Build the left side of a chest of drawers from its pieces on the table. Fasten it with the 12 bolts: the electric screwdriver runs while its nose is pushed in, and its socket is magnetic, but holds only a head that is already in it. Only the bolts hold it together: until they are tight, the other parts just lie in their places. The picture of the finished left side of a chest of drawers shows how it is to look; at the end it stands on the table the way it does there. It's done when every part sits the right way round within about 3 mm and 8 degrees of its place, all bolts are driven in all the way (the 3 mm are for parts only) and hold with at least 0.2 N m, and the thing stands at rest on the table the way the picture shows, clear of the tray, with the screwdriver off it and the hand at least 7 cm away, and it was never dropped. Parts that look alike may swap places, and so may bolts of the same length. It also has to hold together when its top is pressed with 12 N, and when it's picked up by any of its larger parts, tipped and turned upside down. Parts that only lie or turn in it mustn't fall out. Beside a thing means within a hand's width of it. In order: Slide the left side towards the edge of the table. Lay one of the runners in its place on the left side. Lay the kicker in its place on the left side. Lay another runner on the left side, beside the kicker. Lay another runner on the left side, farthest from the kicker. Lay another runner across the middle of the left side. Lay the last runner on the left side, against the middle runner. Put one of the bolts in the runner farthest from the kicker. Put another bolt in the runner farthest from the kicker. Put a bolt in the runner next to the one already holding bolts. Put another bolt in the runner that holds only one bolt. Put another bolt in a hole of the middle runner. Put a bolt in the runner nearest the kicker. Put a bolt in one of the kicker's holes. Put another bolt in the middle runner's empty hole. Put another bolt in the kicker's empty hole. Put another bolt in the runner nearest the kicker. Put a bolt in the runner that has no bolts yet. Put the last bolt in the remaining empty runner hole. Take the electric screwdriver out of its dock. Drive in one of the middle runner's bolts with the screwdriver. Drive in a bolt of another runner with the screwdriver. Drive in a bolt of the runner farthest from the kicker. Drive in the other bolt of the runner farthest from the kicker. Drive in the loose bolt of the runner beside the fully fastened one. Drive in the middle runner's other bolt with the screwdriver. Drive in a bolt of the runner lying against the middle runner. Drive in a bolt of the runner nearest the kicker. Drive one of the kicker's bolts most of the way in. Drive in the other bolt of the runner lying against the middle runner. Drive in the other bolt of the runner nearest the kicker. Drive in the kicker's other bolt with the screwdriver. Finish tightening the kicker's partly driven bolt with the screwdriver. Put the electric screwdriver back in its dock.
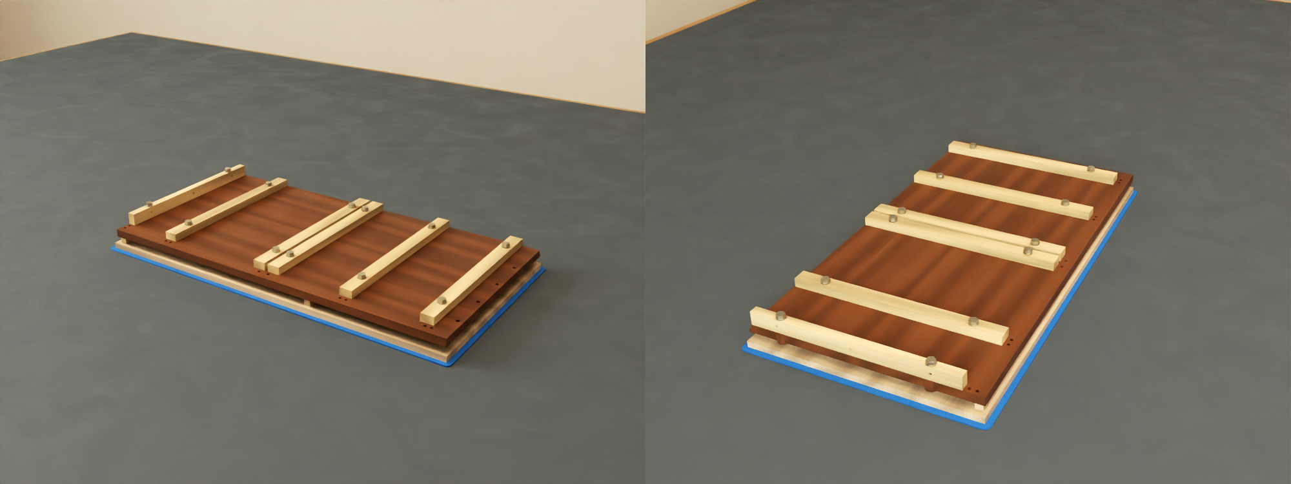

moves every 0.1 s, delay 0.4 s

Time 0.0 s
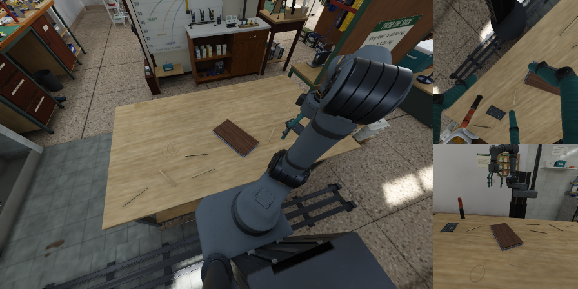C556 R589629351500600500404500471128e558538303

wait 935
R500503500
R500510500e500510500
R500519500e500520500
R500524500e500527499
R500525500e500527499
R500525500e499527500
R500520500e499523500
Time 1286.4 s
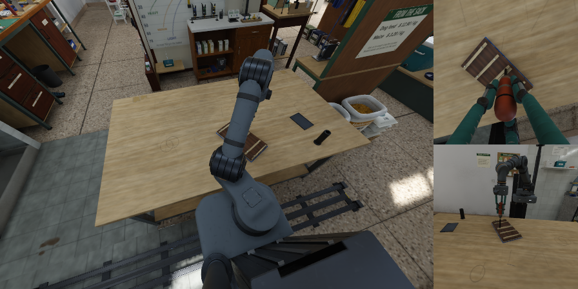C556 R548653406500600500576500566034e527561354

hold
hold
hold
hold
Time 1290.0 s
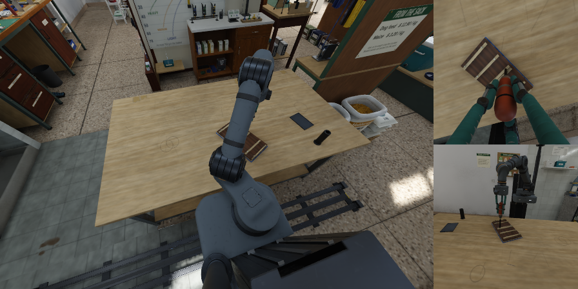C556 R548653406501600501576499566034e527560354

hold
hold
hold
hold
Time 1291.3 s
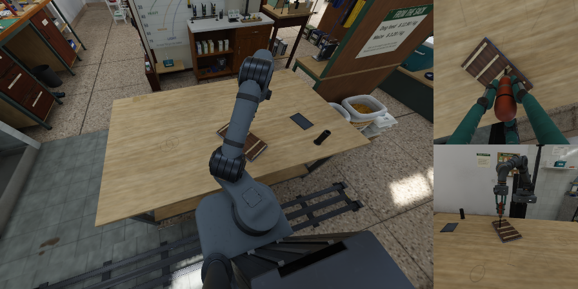C556 R548653406501600501576499566034e527560354

hold
hold
hold
hold
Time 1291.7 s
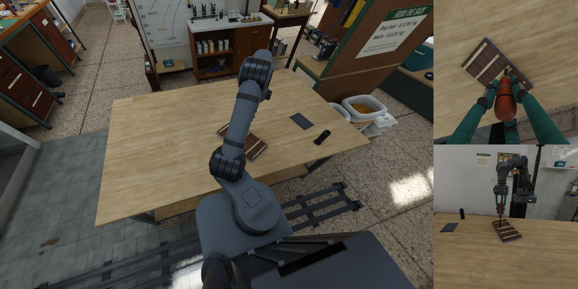C556 R548653406501600501576499566034e527560354

hold
hold
hold
hold
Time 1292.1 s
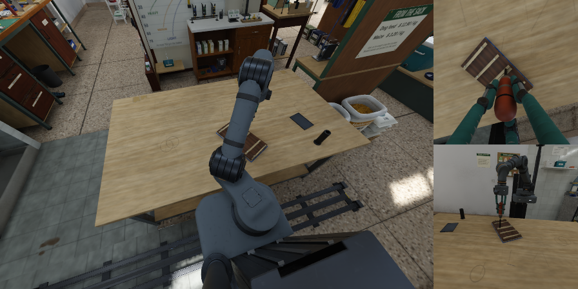C556 R548653406501600501576499566034e527560354

hold
hold
hold
hold
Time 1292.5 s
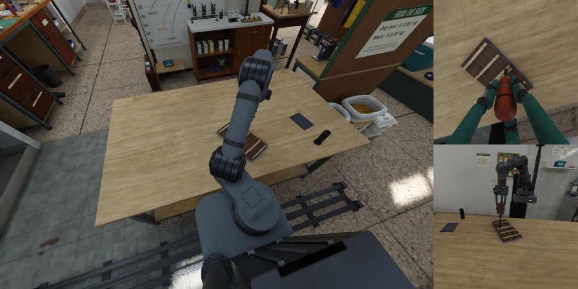C556 R548653406501600501576499566034e527560354

hold
hold
hold
hold
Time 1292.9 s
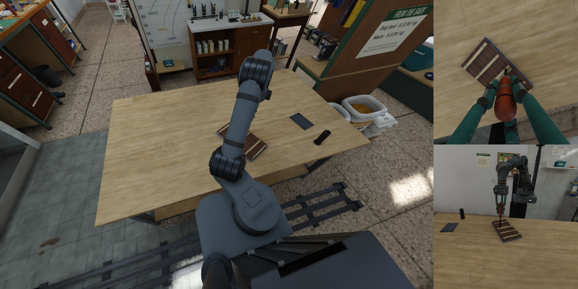C556 R548653406501600501576499566034e527560354

hold
hold
hold
hold
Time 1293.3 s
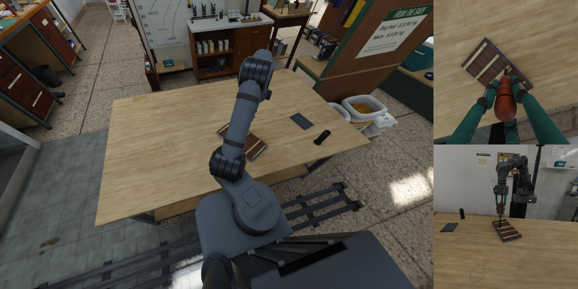C556 R548653406501600501576499566034e527560354

hold
hold
hold
hold
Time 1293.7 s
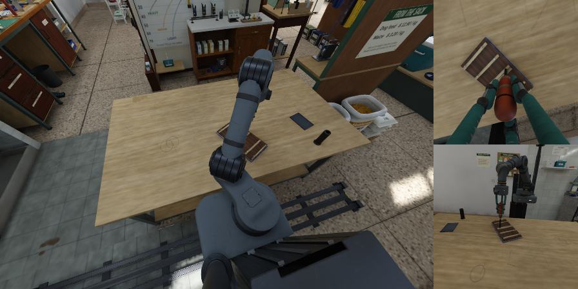C556 R548653406501600501576499566034e527560354

hold
hold
hold
hold
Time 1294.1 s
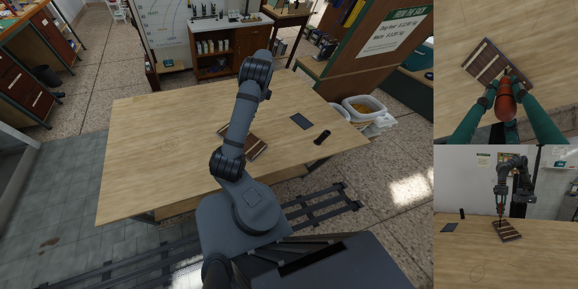C556 R548653406501600501576499566034e527560354

hold
hold
hold
hold
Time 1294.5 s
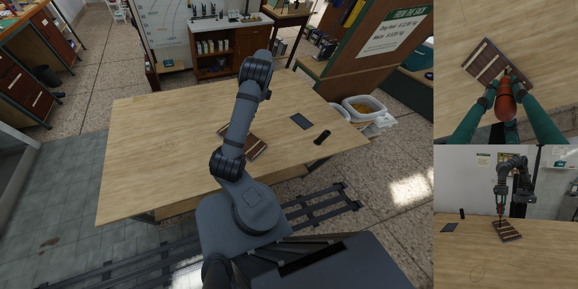C556 R548653406501600501576499566034e527560354

hold
hold
hold
hold
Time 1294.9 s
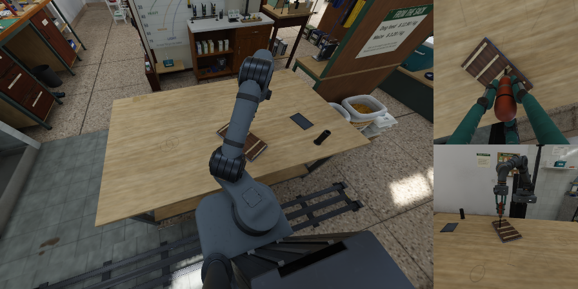C556 R548653406501600501576499566034e527560354

hold
hold
hold
hold
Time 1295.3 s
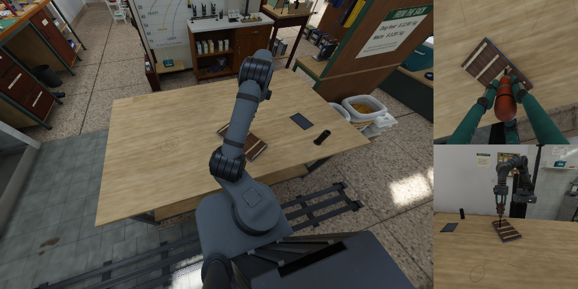C556 R548653406501600501576499566034e527560354

hold
hold
hold
hold
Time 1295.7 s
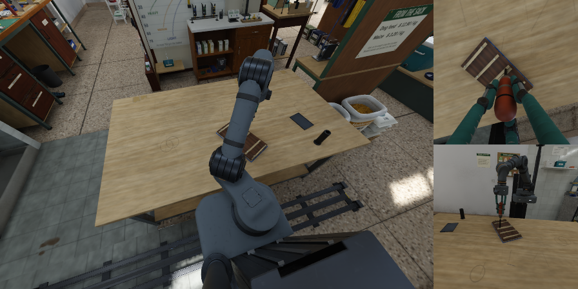C556 R548653406501600501576499566034e527560354

hold
hold
hold
hold
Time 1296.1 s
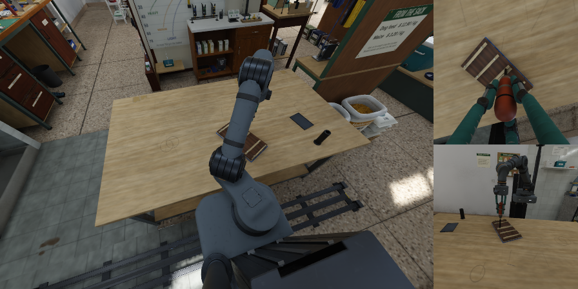C556 R548653406501600501576499566034e527560354

hold
hold
hold
hold
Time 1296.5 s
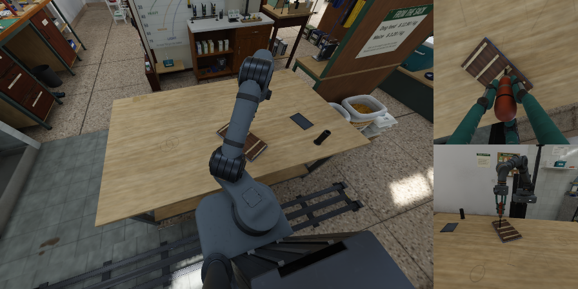C556 R548653406501600501576499566034e527560354

hold
hold
hold
hold
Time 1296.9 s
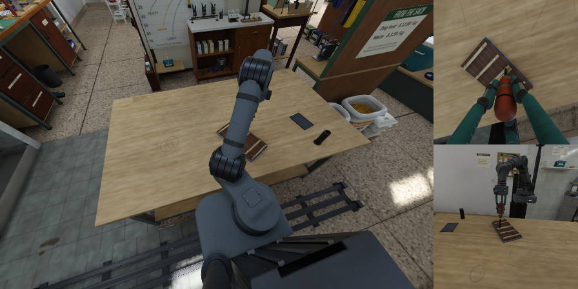C556 R548653406501600501576499566034e527560354

hold
hold
hold
hold
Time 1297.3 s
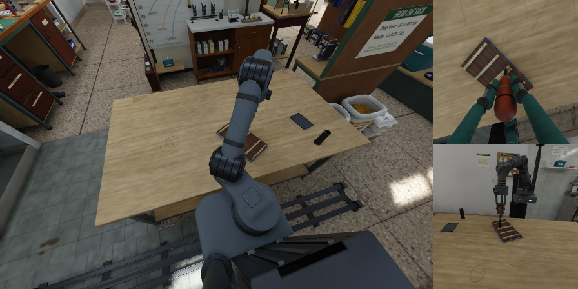C556 R548653406501600501576499566034e527560354

hold
hold
hold
hold
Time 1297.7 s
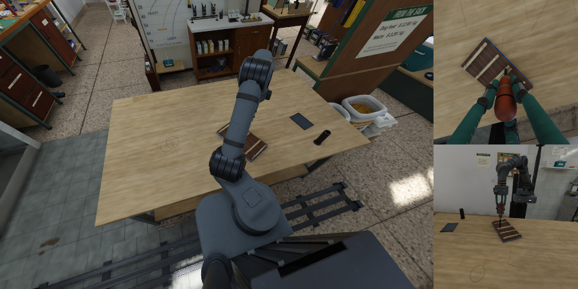C556 R548653406501600501576499566034e527560354

hold
hold
hold
hold
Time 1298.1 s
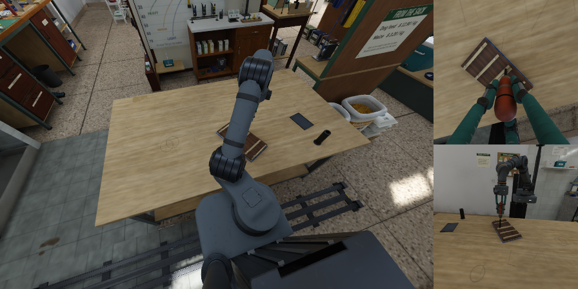C556 R548653406501600501576499566034e527560354

hold
hold
hold
hold
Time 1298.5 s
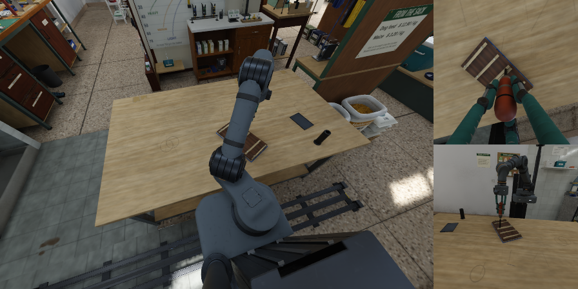C556 R548653406501600501576499566034e527560354

hold
hold
hold
hold
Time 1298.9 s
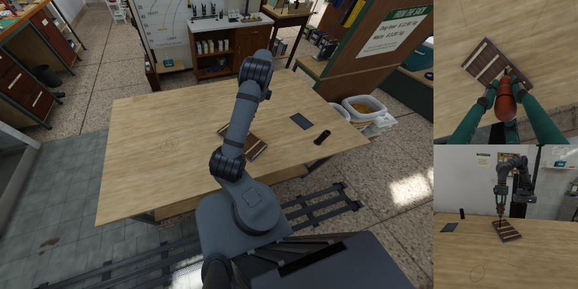C556 R548653406501600501576499566034e527560354

hold
hold
hold
hold
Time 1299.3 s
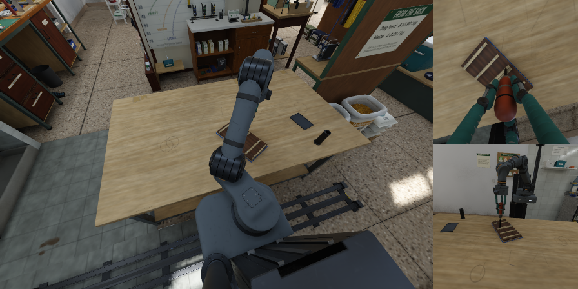C556 R548653406501600501576499566034e527560354

hold
hold
hold
hold
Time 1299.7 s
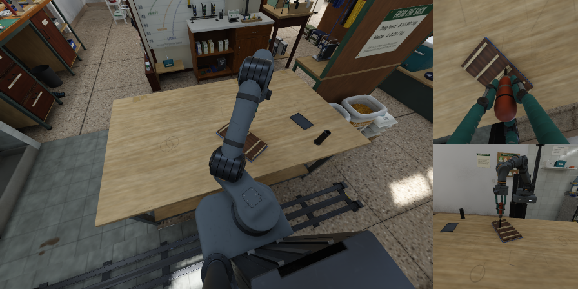C556 R548653406501600501576499566034e527560354

hold
hold
hold
hold
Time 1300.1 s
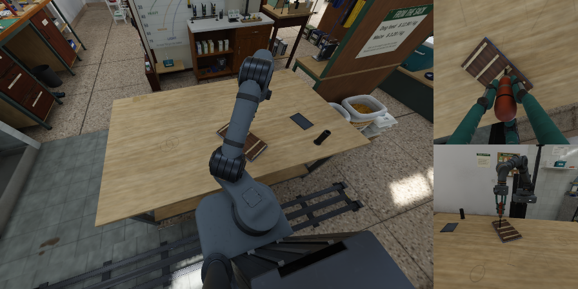C556 R548653406501600501576499566034e527560354

hold
hold
hold
hold
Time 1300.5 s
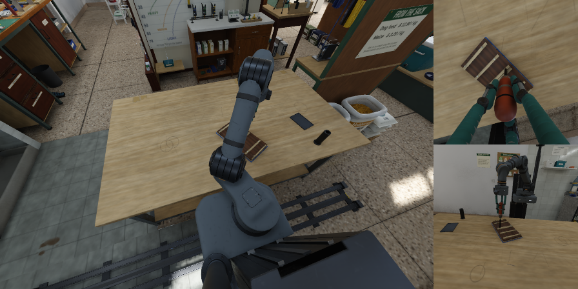C556 R548653406501600501576499566034e527560354

hold
hold
hold
hold
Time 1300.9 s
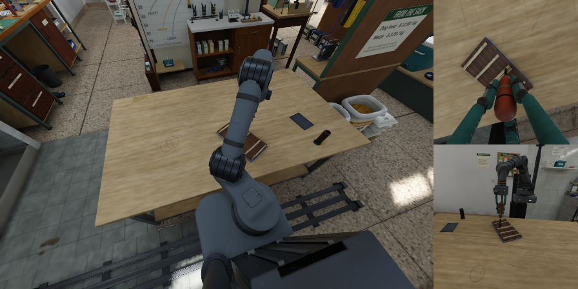C556 R548653406501600501576499566034e527560354

hold
hold
hold
hold
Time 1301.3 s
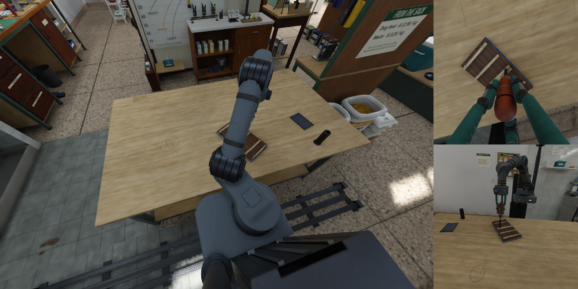C556 R548653406501600501576499566034e527560354

hold
hold
hold
hold
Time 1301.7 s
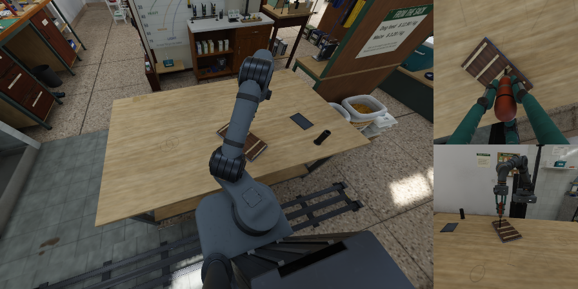C556 R548653406501600501576499566034e527560354

hold
hold
hold
hold
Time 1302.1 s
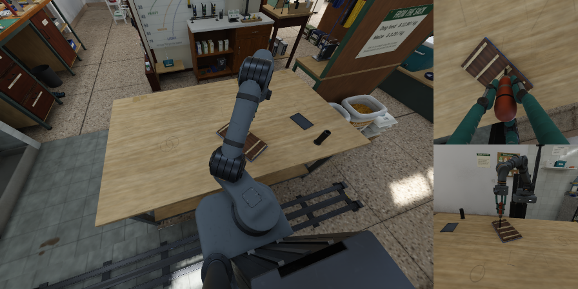C556 R548653406501600501576499566034e527560354

hold
hold
hold
hold
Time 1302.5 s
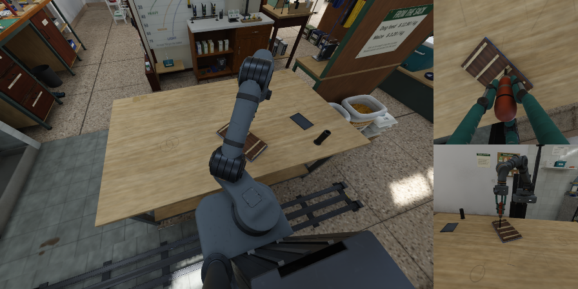C556 R548653406501600501576499566034e527560354

hold
hold
hold
hold
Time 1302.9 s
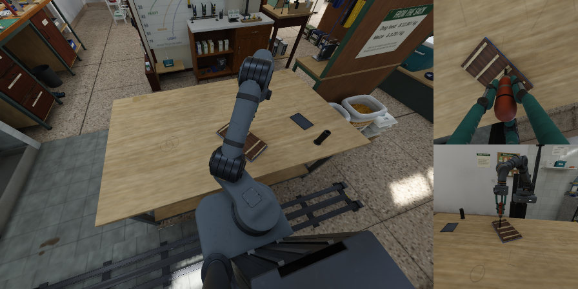C556 R548653406501600501576499566034e527560354

hold
hold
hold
hold
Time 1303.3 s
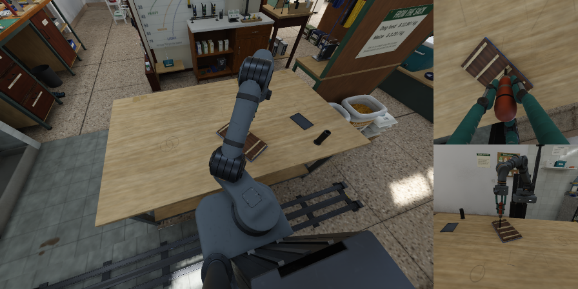C556 R548653406501600501576499566034e527560354

hold
hold
hold
hold
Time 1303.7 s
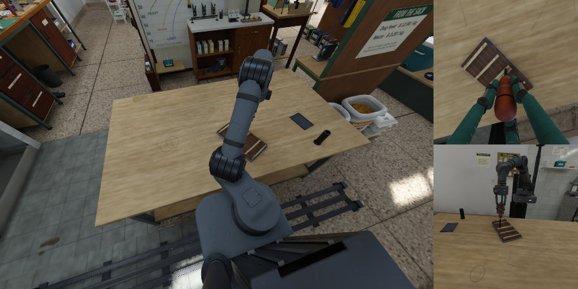C556 R548653406501600501576499566034e527560354

hold
hold
hold
hold
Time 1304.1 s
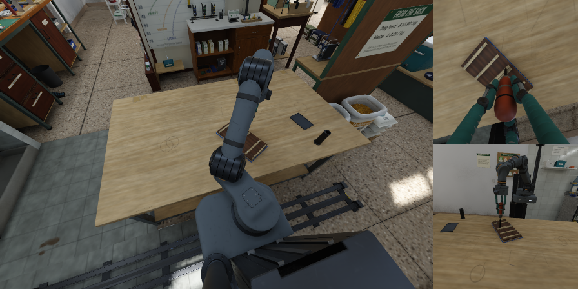C556 R548653406501600501576499566034e527560354

hold
hold
hold
hold
hold
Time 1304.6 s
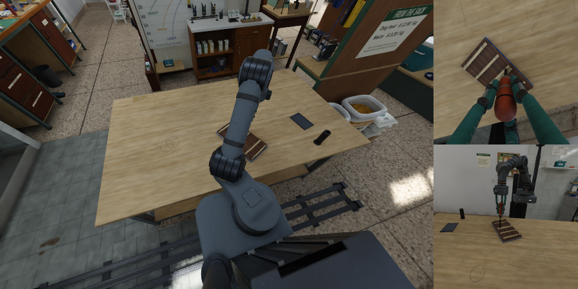C556 R548653406501600501576499566034e527560354

hold
hold
hold
hold
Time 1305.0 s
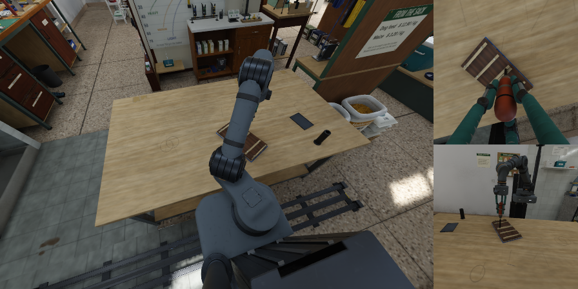C556 R548653406501600501576499566034e527560354

hold
hold
hold
hold
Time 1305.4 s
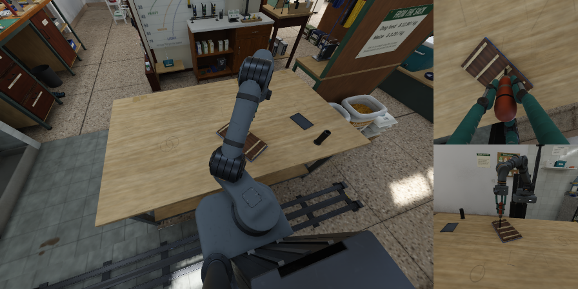C556 R548653406501600501576499566034e527560354

hold
hold
hold
hold
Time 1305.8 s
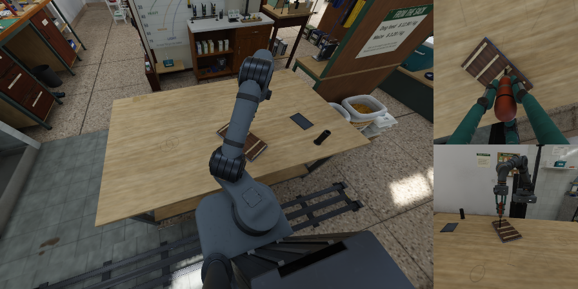C556 R548653406501600501576499566034e527560354

hold
hold
hold
hold
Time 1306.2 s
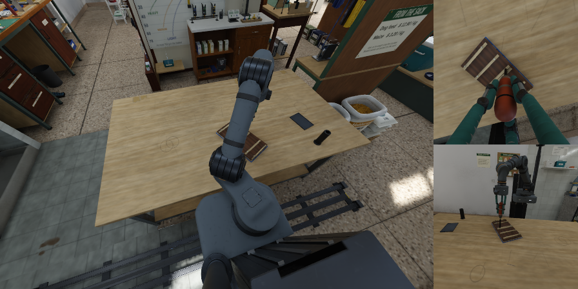C556 R548653406501600501576499566034e527560354

hold
hold
hold
hold
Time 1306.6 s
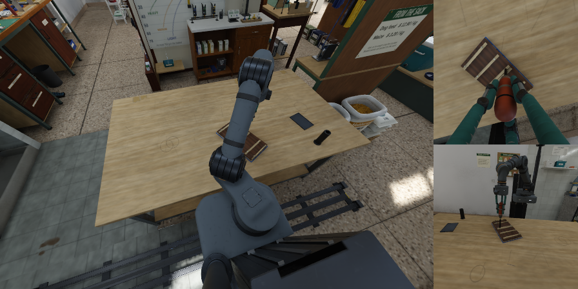C556 R548653406501600501576499566034e527560354

hold
hold
hold
hold
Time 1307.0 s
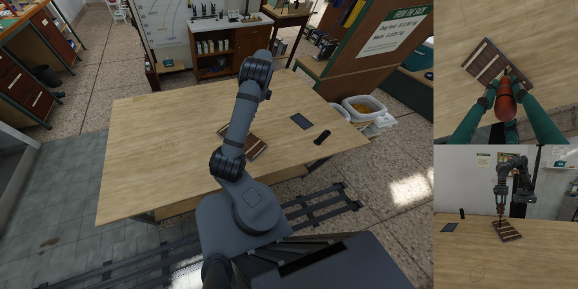C556 R548653406501600501576499566034e527560354

hold
hold
hold
hold
